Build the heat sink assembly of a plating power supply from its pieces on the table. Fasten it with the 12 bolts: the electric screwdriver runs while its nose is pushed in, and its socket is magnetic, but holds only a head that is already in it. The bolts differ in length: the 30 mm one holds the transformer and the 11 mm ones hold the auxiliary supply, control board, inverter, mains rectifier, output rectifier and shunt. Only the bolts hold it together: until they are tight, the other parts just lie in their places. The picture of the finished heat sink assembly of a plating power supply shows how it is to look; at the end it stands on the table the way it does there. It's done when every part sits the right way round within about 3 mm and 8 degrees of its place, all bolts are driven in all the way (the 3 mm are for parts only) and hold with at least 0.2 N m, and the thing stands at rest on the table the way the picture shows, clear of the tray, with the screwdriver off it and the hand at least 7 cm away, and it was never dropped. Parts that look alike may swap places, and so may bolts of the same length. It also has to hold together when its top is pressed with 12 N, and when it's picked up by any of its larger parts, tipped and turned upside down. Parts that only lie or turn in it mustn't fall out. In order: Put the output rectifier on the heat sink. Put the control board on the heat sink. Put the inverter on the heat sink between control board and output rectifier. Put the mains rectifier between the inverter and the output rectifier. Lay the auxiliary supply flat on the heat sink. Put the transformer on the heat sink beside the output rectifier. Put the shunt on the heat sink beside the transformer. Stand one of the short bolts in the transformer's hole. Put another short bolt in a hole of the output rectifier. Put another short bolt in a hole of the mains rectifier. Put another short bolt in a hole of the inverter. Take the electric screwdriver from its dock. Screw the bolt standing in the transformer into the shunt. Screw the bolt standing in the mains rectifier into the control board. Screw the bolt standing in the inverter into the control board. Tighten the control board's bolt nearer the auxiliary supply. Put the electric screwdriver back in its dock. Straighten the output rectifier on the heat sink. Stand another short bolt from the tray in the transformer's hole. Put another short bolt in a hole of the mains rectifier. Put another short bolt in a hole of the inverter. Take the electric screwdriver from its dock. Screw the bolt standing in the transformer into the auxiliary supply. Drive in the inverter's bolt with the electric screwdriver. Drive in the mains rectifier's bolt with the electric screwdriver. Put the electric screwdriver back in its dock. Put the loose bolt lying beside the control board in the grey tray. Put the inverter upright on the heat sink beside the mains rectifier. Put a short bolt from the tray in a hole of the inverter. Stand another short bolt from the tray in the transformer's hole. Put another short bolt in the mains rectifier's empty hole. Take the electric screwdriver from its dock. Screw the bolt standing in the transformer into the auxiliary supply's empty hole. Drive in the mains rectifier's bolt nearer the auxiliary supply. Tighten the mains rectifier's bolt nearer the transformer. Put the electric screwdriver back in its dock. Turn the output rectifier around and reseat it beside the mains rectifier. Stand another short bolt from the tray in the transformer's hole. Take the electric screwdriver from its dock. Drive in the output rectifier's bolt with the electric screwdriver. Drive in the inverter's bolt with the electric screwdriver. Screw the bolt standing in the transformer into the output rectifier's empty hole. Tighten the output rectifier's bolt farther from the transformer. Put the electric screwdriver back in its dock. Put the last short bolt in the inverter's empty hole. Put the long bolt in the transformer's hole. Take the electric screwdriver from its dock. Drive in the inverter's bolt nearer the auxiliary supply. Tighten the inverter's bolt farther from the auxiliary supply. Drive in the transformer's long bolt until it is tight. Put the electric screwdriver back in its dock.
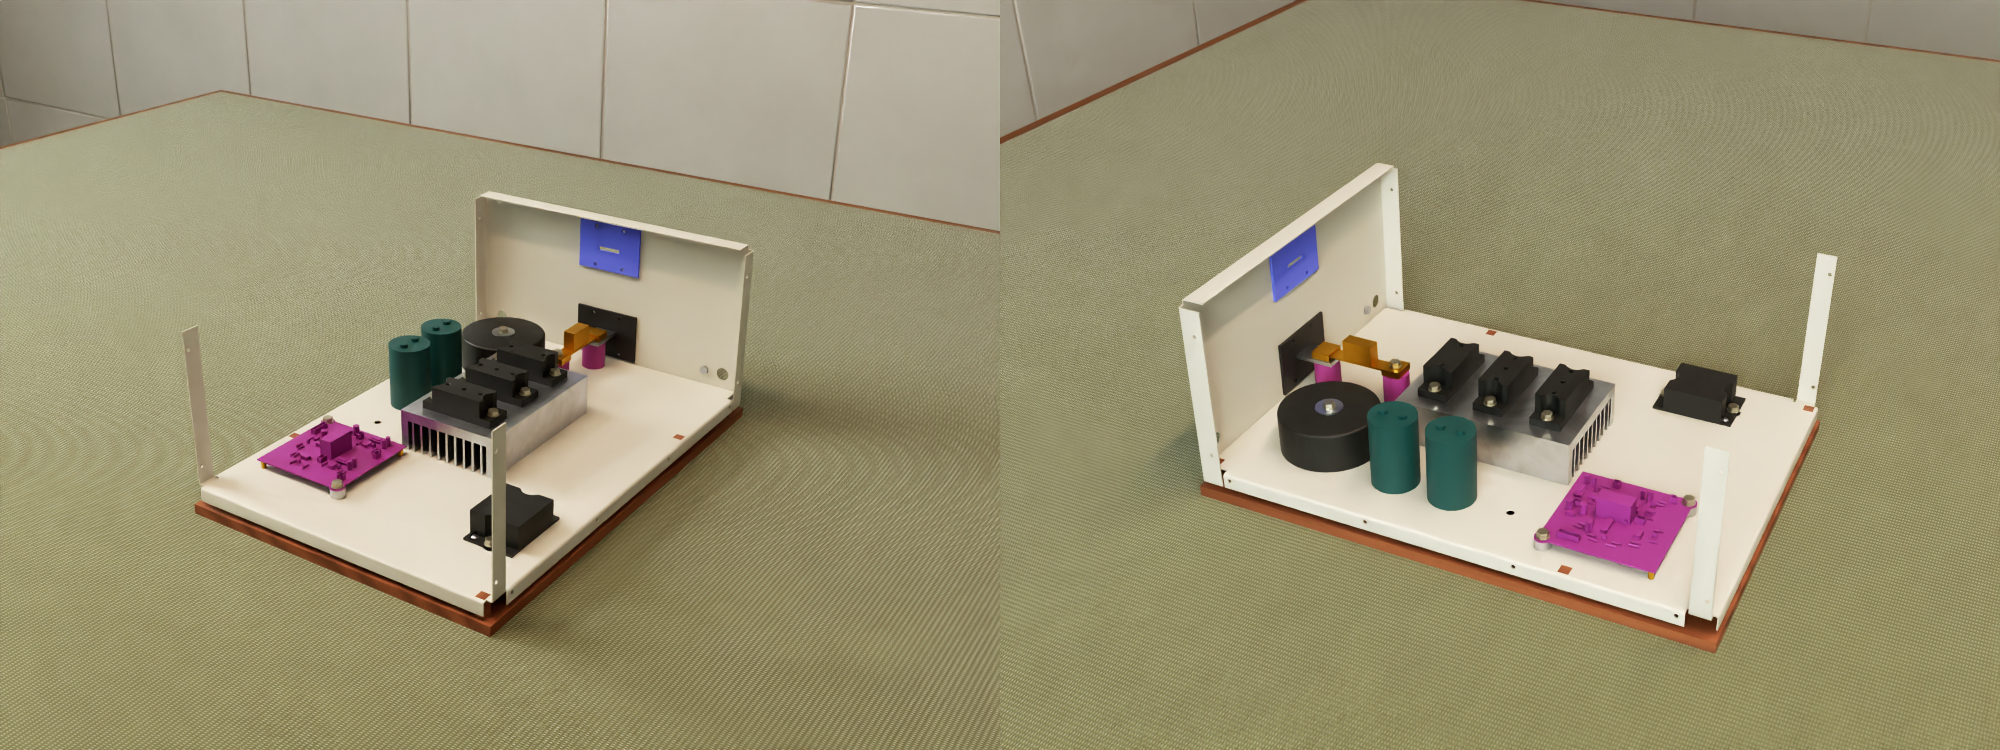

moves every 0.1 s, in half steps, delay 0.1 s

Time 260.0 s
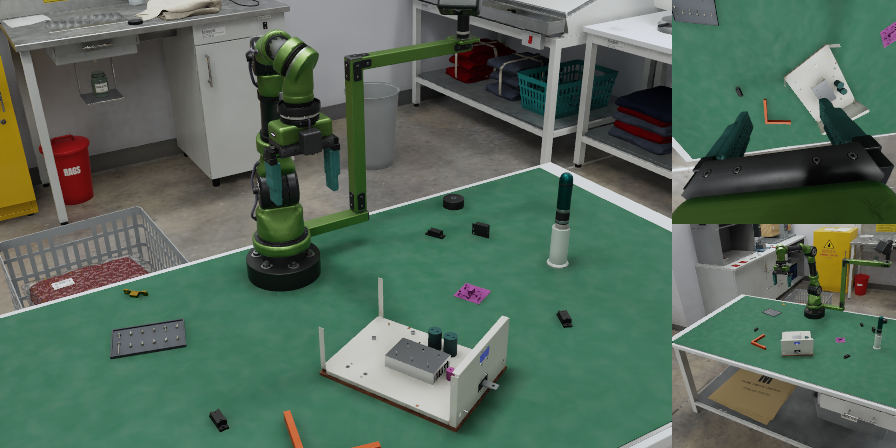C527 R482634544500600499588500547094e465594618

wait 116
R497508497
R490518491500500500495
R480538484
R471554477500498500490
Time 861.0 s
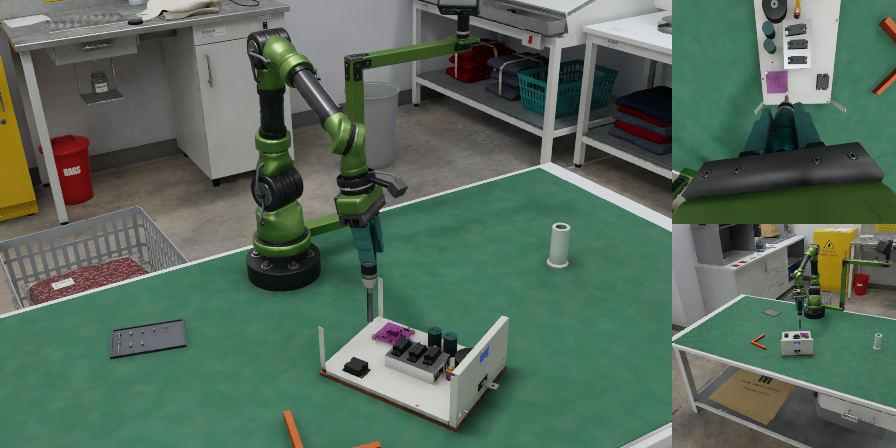C527 R511674559516598493456500410031e465593626

R506528493
R505522497
R502510499
hold
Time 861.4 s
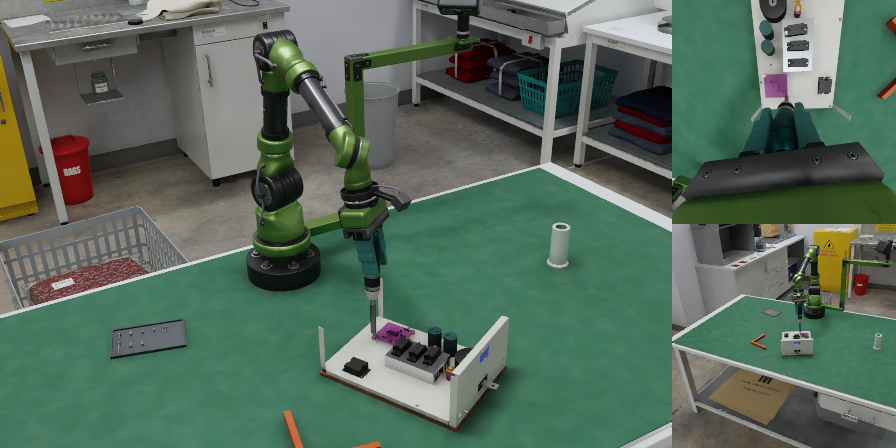C527 R513680557516598493456500410031e468593624

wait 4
R499498502
R499498504
hold
hold
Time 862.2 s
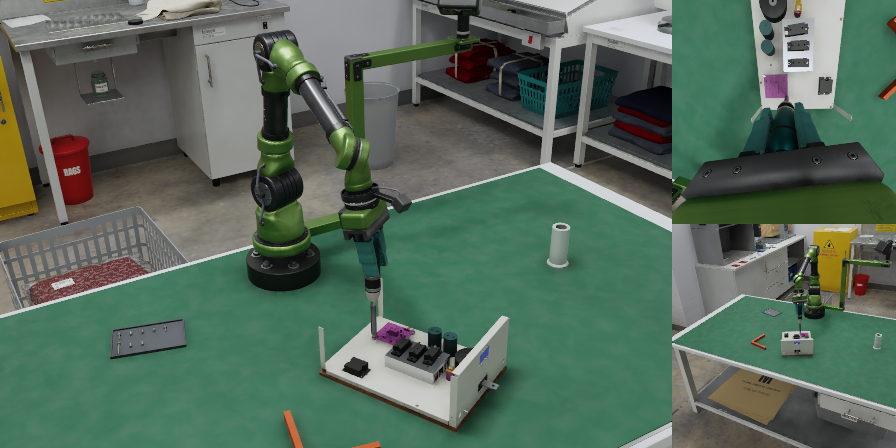C527 R513680558516598493456500410031e468593624

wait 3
R500500500
R500502500
R500504500
R498506499
hold
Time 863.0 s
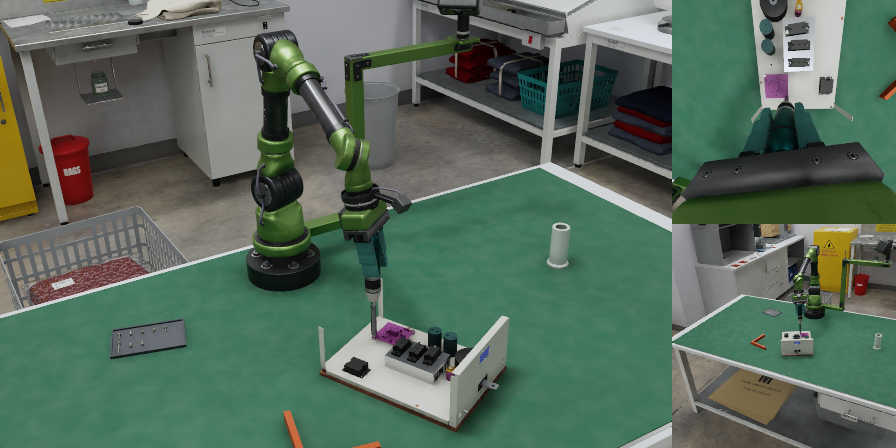C527 R513681558516598493456501410031e468593624

hold
R500502500
hold
hold
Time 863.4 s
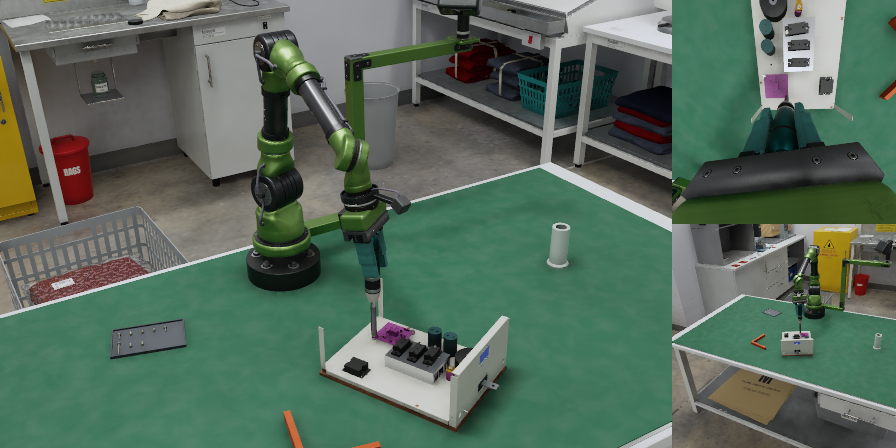C527 R513681558516598493456501410031e468593624

hold
hold
hold
hold
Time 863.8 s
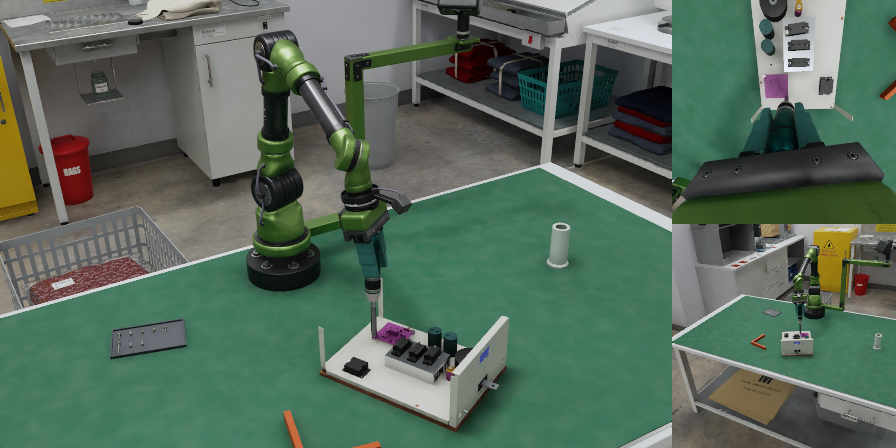C527 R513681558516598493456501410031e468593624

R500506500
R500508500
hold
hold
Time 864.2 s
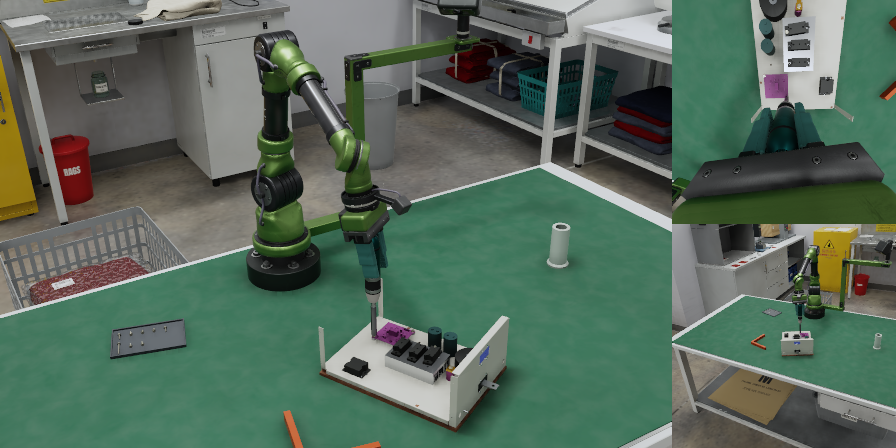C527 R513681558516598493456501410031e468593623

hold
hold
hold
hold
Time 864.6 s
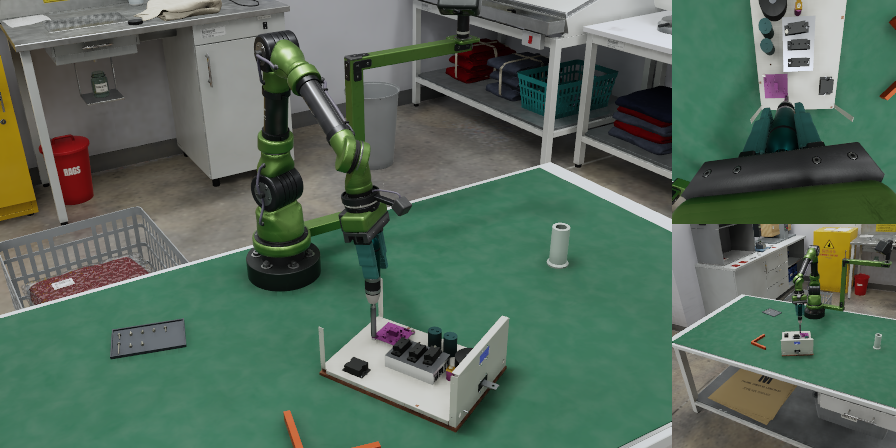C527 R513681558516598493456500410031e468593623

R498500499
hold
hold
R500500500
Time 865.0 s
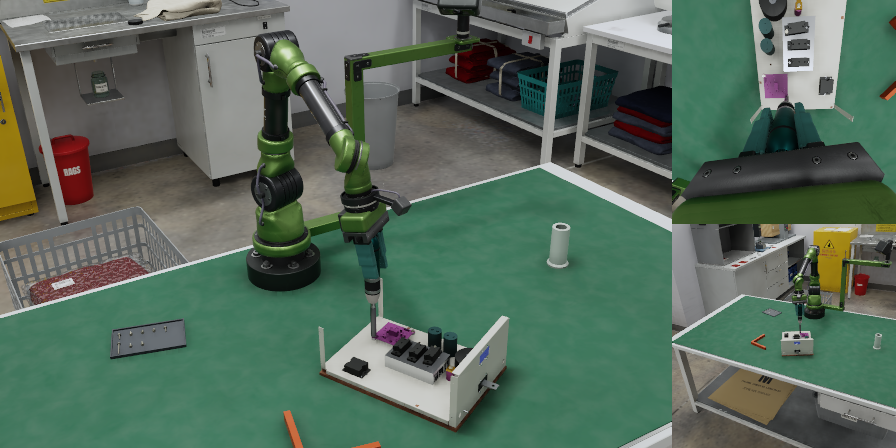C527 R513681557516598493456501410031e468593623

hold
hold
hold
R500506500
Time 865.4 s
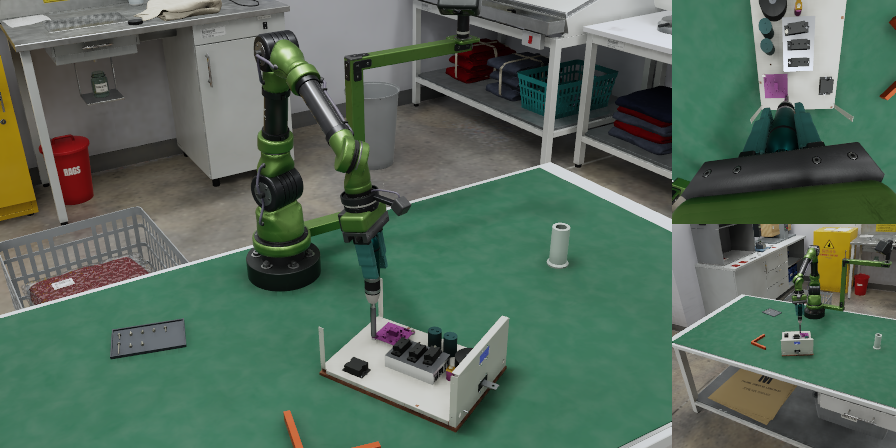C527 R513681558516598493456501410031e468593623

R500510500
R500512500
R499510502
hold
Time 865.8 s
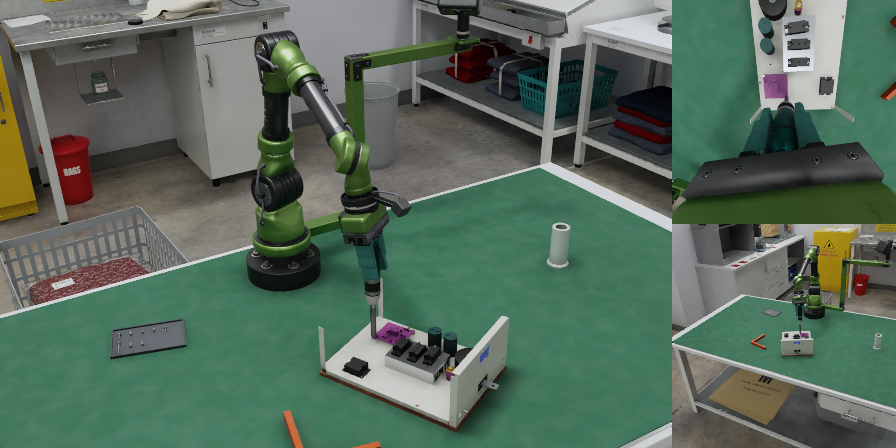C527 R513682557516598493456501410031e468593623

R500508500
hold
R500508500
hold
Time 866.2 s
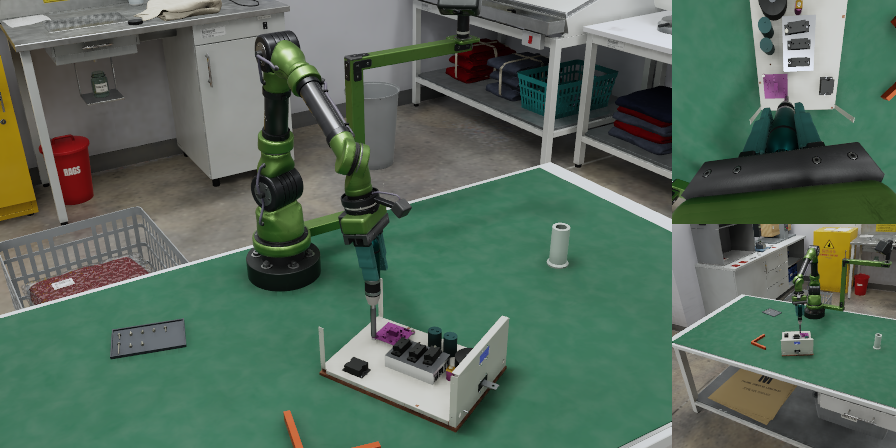C527 R513682557516598493456501410031e469593623

R499508502
hold
hold
R500508500
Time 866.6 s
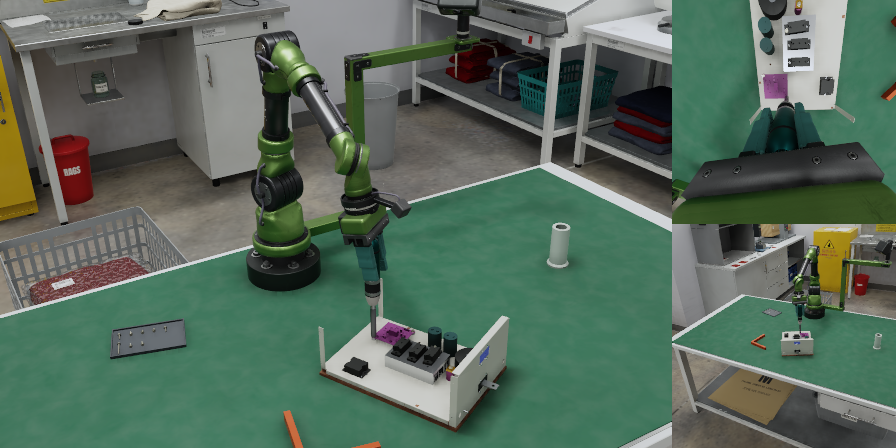C527 R513682558516598493456500410031e468593623

hold
hold
hold
hold
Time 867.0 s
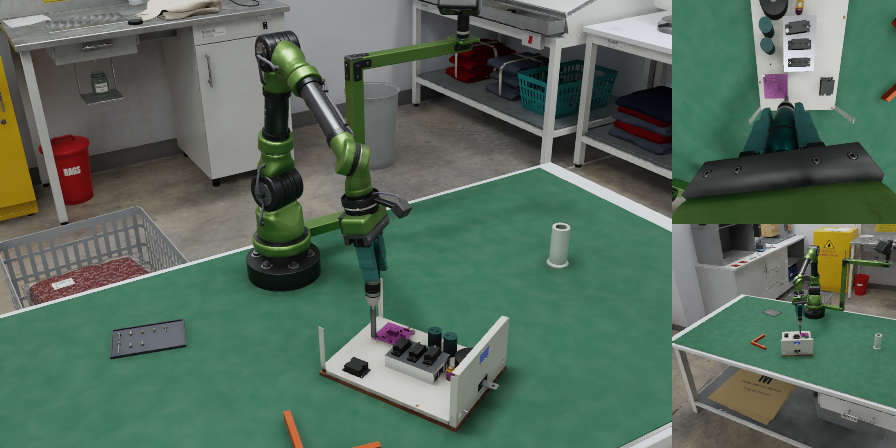C527 R513683557516598493456501410031e469593623

R499508502
hold
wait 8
R500500500
R500482500
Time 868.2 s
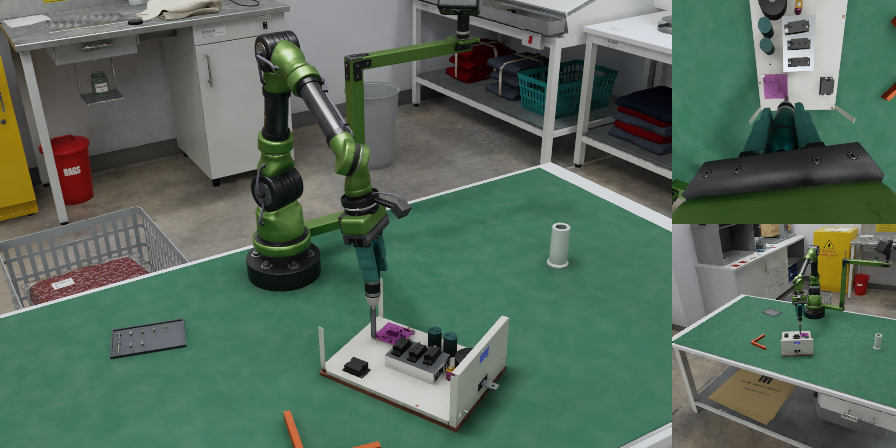C527 R513683557516598493456500410031e468593623

R499476502
R502482501
R502492501
hold
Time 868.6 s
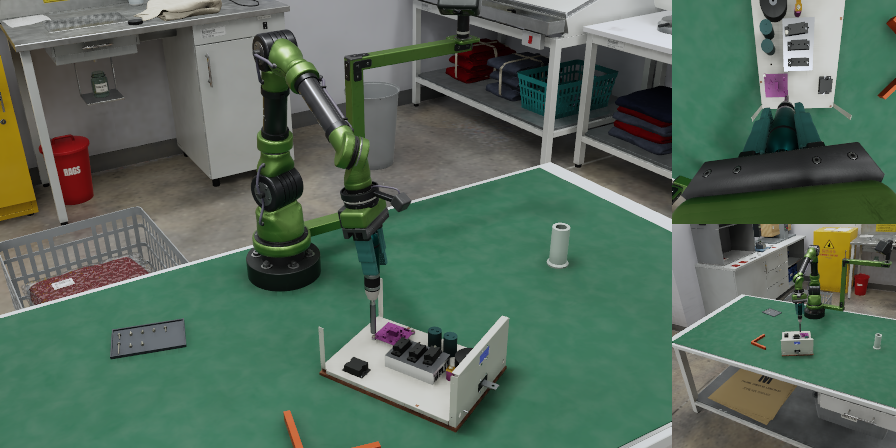C527 R513679558516598493456500410031e467593624

hold
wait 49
R500496500
R500490500
R500482500
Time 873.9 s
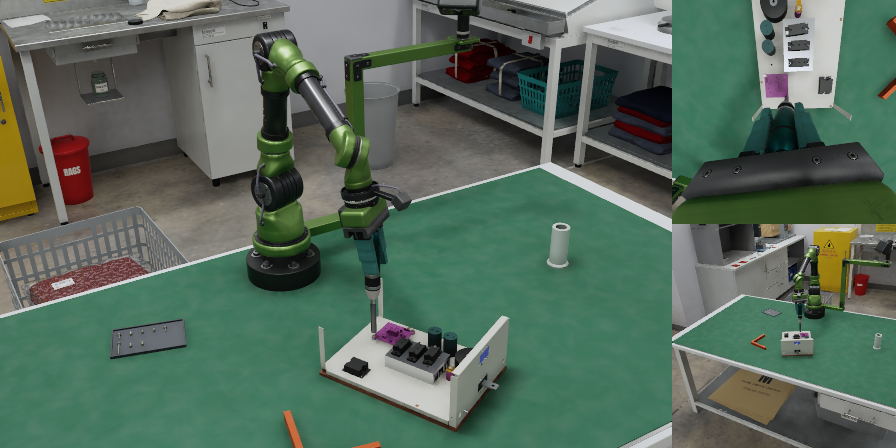C527 R513679558516598493456500410031e467593624

R502476501
R505472504
R515476513499498498500
R532484526499494498500
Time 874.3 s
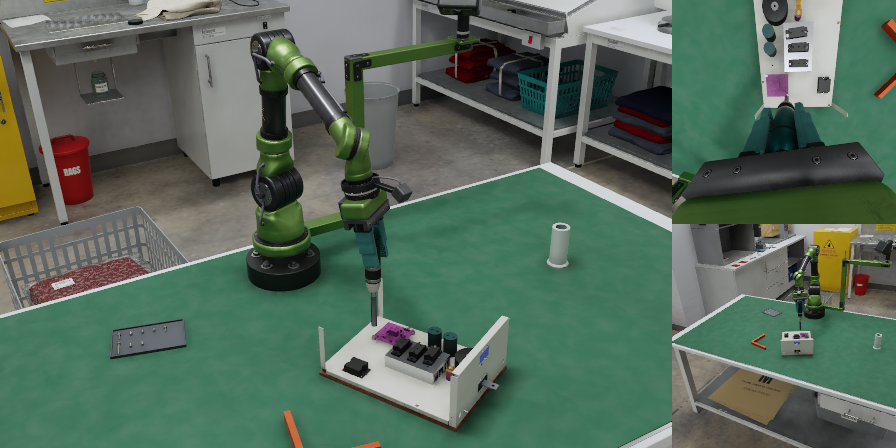C527 R513675558516598493456500410031e466593625

R554488541499490498500
R569490550499488496500
R575488556500488494500
R576486558500488494500
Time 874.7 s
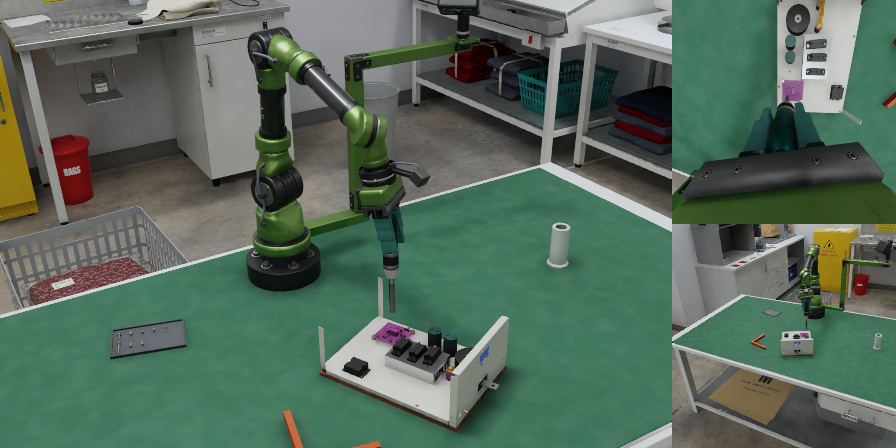C527 R524672566519598493461500408031e465592627

R580486560499486496500
R582486560499486496500
R584488561499486496500
R583488558500488494500
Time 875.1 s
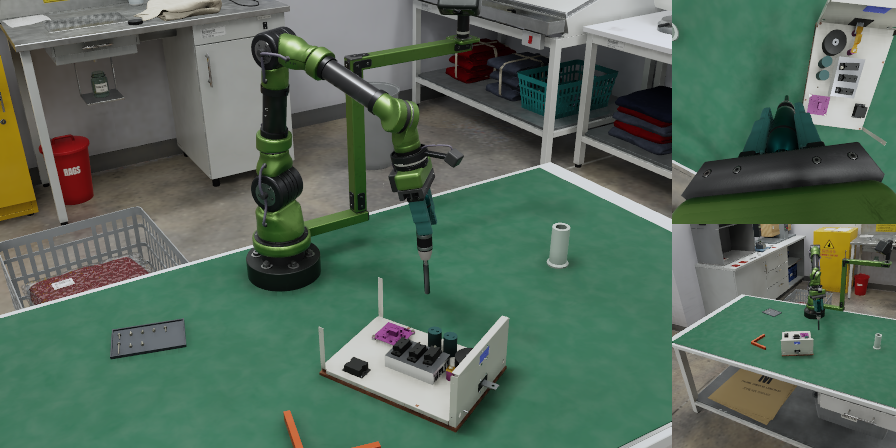C527 R541669579523597494471501404031e468593627

R580490560500488494500
R579488557500486494500
R579488555500486494500
R579488555500486494500
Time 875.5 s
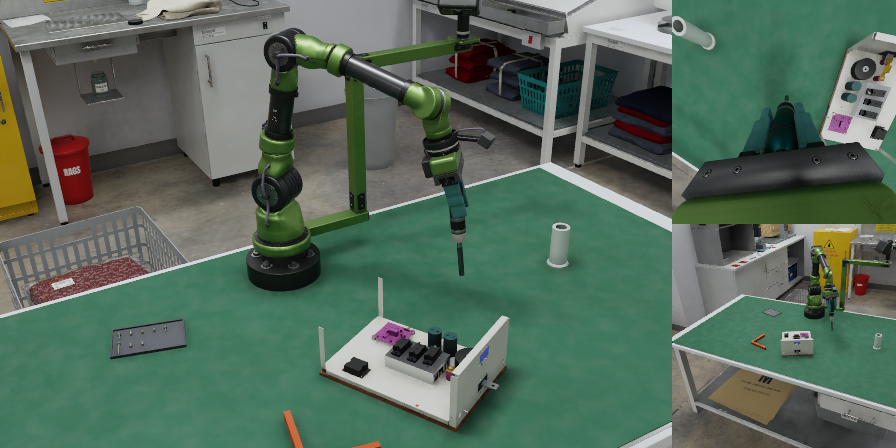C527 R558667591527596496480502402031e474594626

R583486558499486496500
R580486562497488495500
R575488562498488493500
R576488558500486494500
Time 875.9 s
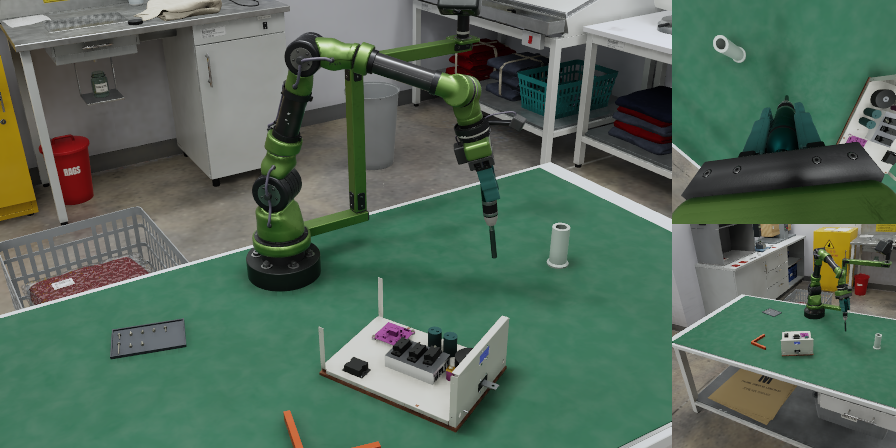C527 R576665604530595498490501401031e484596625

R579490557500486494500
R580490560500488494500
R580488560500488494500
R579488557500486494500
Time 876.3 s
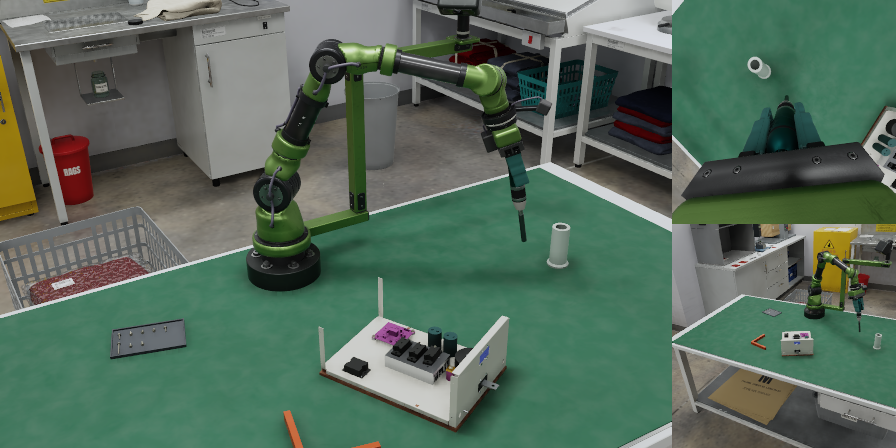C527 R593663617534594501500501400031e496600625

R576488554499488496500
R565490547499490496500
R546494535499492496500
R527496521499494496500
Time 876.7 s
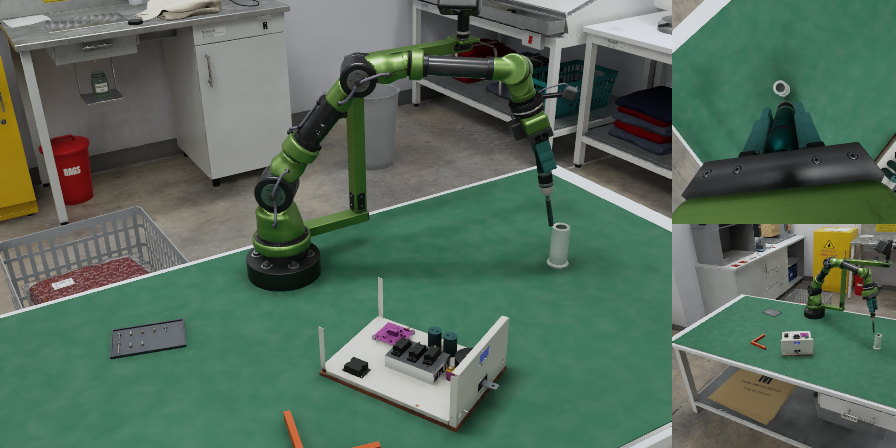C527 R608661628537593504508501400031e509608627

R514498510
hold
hold
hold
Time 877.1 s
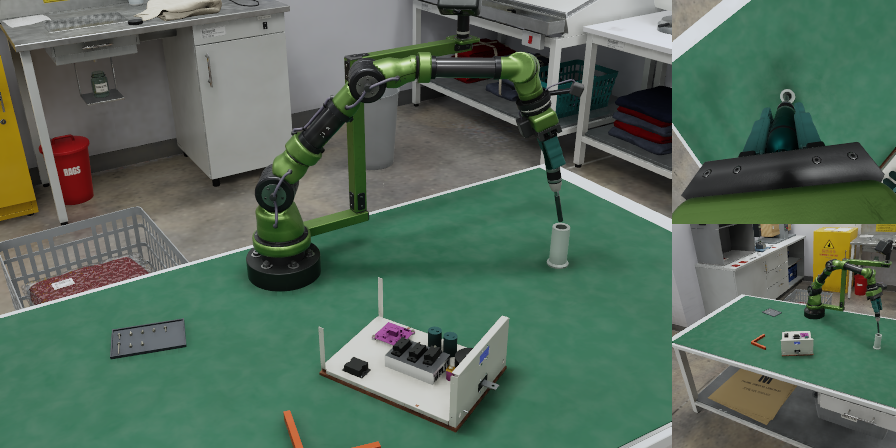C527 R612661631538592504511500401031e512611628

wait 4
R504504501499500502500
R508512500499500504500
R515528498500500508500
R521542500498500512500
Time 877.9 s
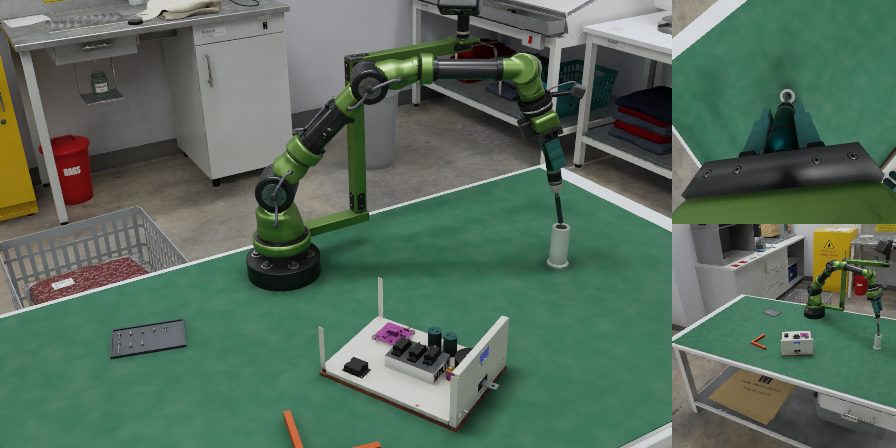C527 R613662631537593504511500401031e514612628

R524554503498500514500
R524560505500500515500e555566498
R522558503500500515500
R519550499498500512500
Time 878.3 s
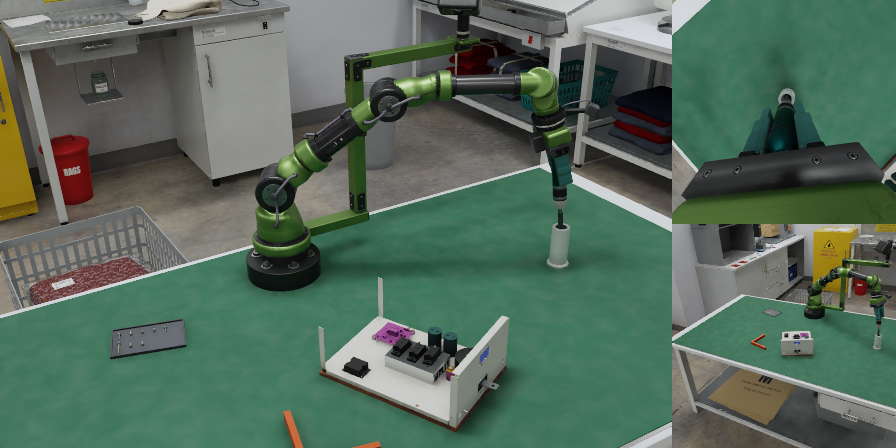C527 R618673632527596503511500401031e524624629

R511534503498500508500
R506522502498500506500
hold
R500502500
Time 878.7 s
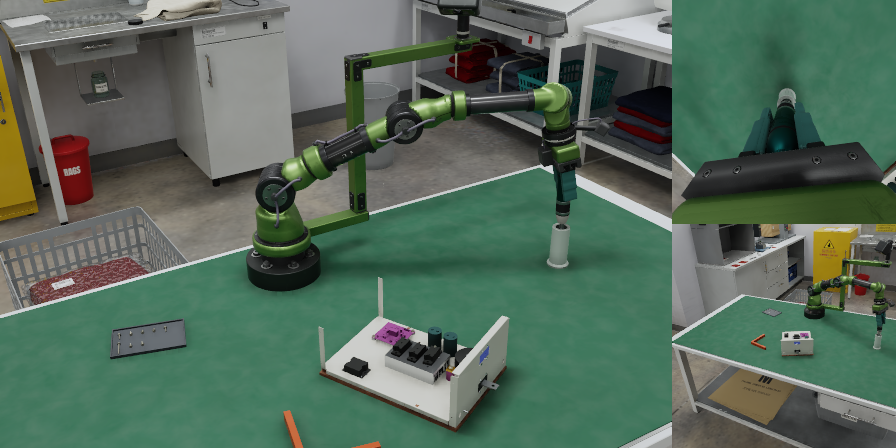C527 R620681632520598502511500401031e531635630

hold
hold
hold
R500500500
R498504499
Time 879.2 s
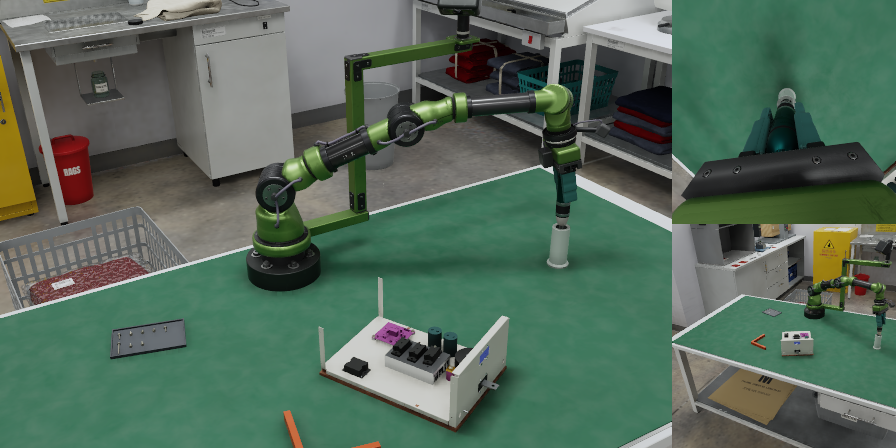C527 R621682632520598502511500401031e532636630

R498508499
R500506500
R500506500
R500506500
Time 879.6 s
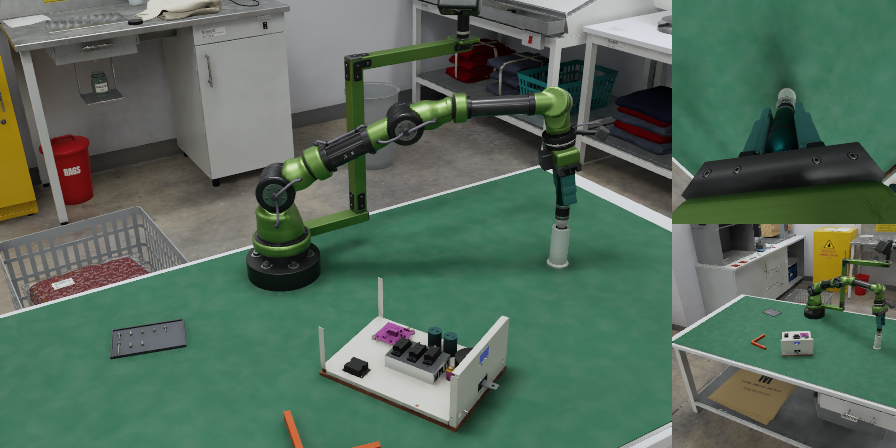C527 R620684632520598502511500401031e531635630

R500506500
R500506500
R498506499
R498504499
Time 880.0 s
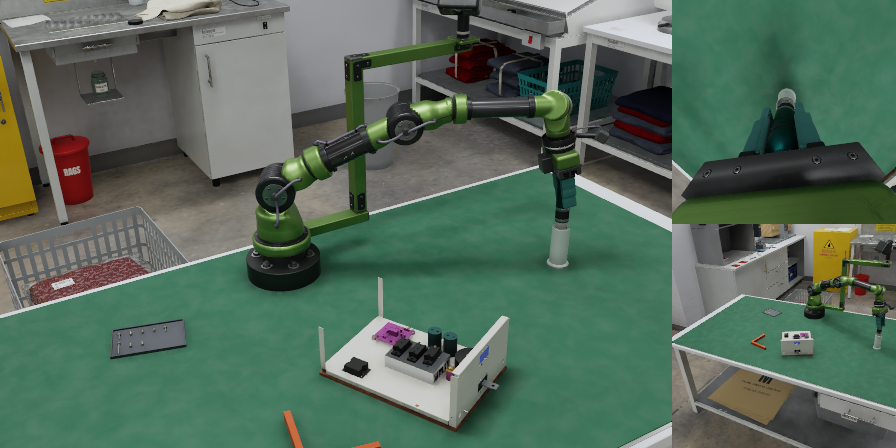C527 R620685632520598502511500401031e531635629

R500504500
hold
hold
hold
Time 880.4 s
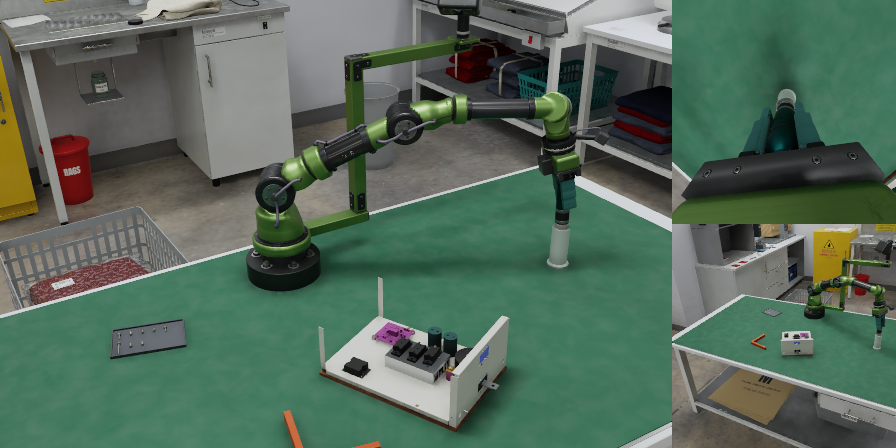C527 R621686632520598502511500401031e531634629

hold
hold
R498502499500500500521
hold
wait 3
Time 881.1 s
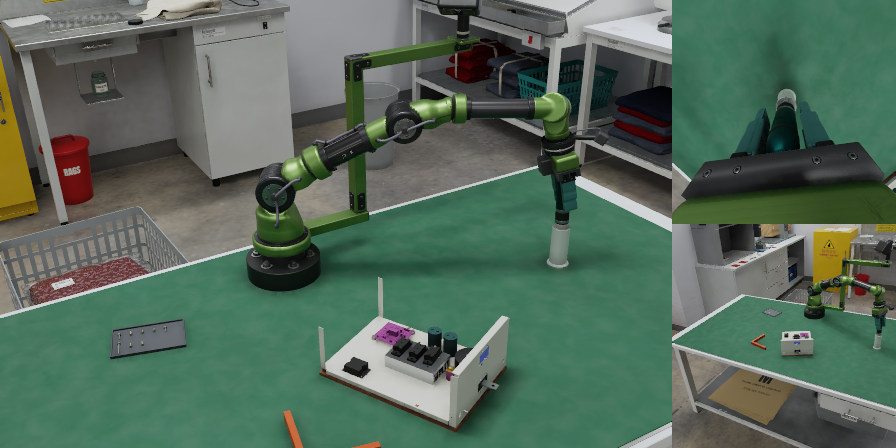C527 R620686632520598502511500401051e530634629

hold
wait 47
R500494500500500500497
R500486500501500498500
R496470501502500494507
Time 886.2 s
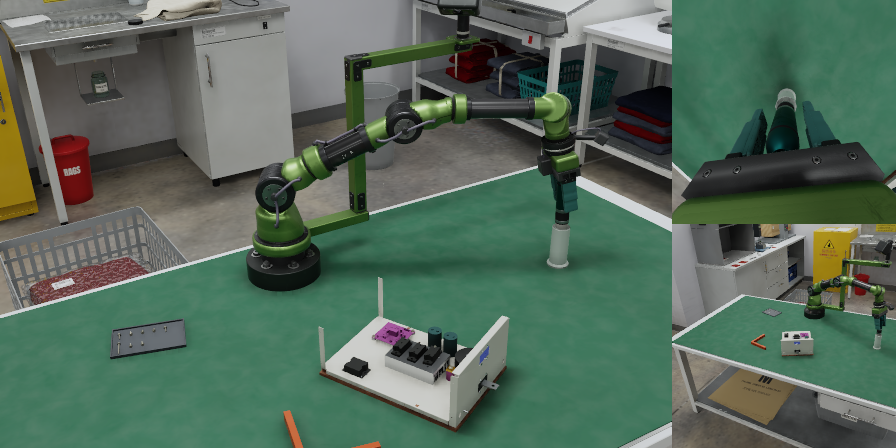C527 R620686632520598502511500401052e531634629

R490452499501500490500
R482434497502500486500
R476424497503500482500
R469428491501500482500
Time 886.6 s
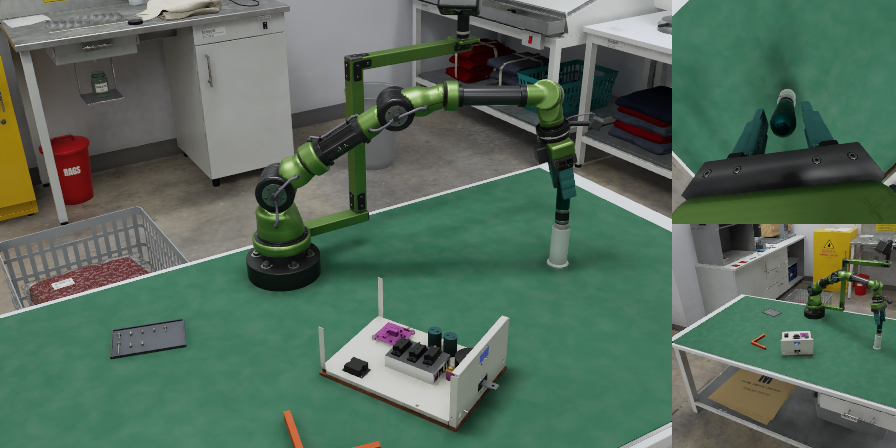C527 R618676632527596504511501401049e525624628

R462442480500496485500
R454466465500492492500
R449494449498488499500
R445516440496486505500
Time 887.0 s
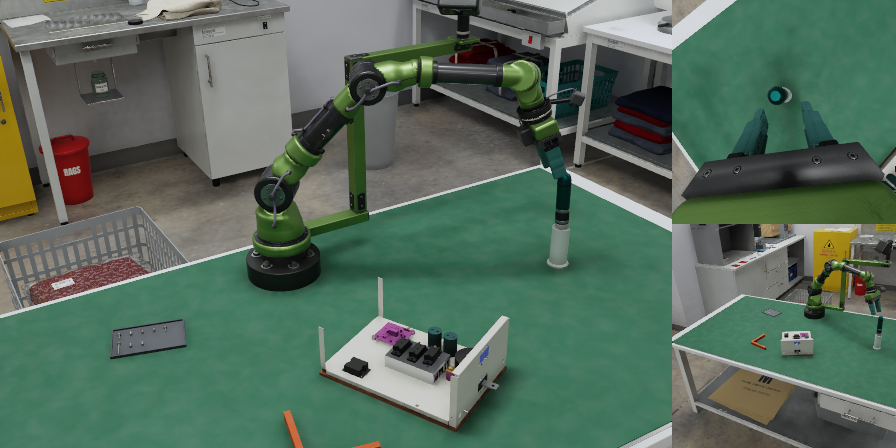C527 R610664627537593505514500401049e511610625

R443526433496484507500
R443532426495482509496
R443534424495480509500
R445532427495480509500
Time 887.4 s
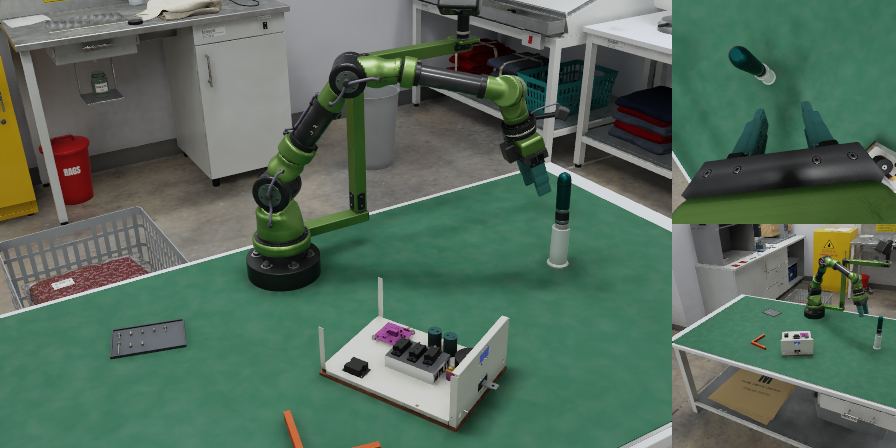C527 R598669613533594506525498403049e502605619

R445534427495482509506
R443534424495482509500
R444534423495482509500
R444534423495482509495
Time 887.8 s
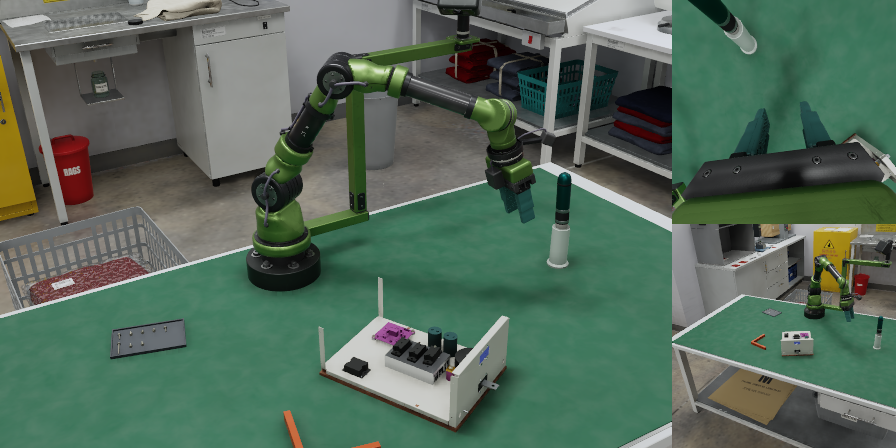C527 R586676597526596507539496408045e498604613

R445536425495482509500
R445534425495482509500
R443532426495482509505
R441530426495482509500
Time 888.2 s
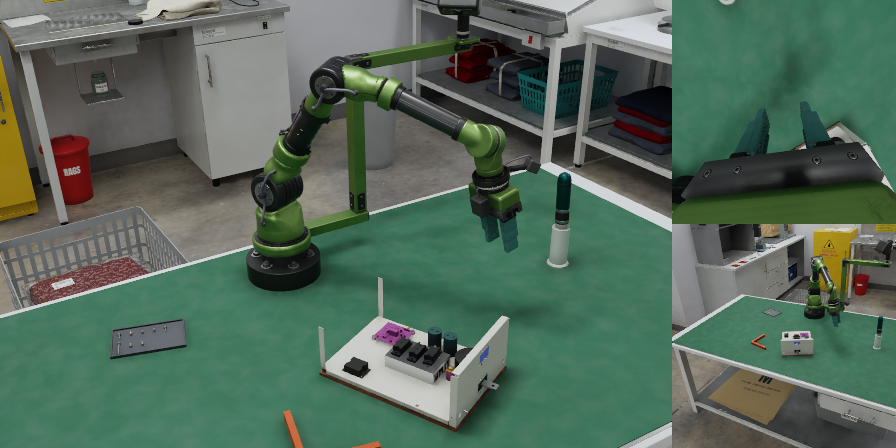C527 R574683581519598507552496414045e495604607

R441532424495482509500
R442536422495482509500
R444536423494482507500
R443534424494482507500
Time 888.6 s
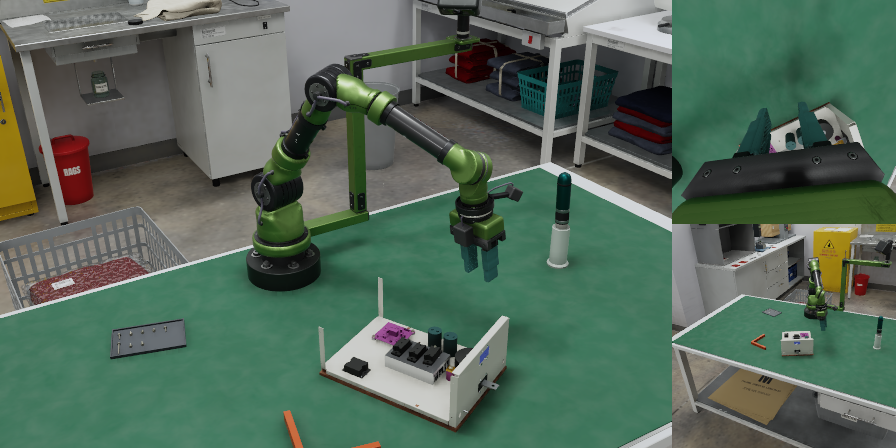C527 R562690565512599506563497422040e494606601

R441532426495482509500
R441530426495482509500
R443530424495482509500
R447532428496484507500
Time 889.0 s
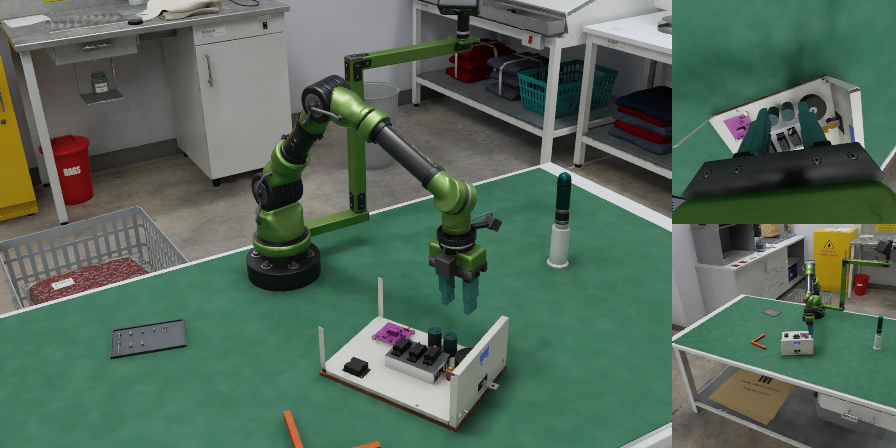C527 R549698549506600503573498432040e492609594

R449530433496484507500e489522461
R458524446496486505500
R472516462497492503500
R485510479497496503500
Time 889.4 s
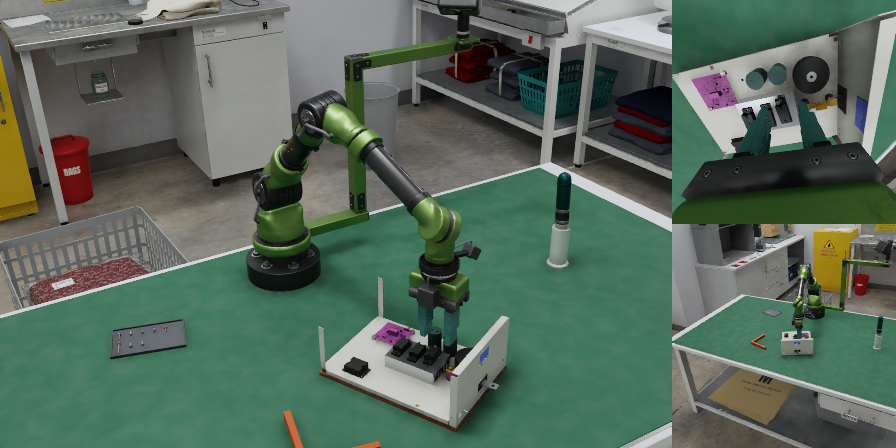C527 R538704535500600501581500441040e490614586

R495504490
hold
hold
hold
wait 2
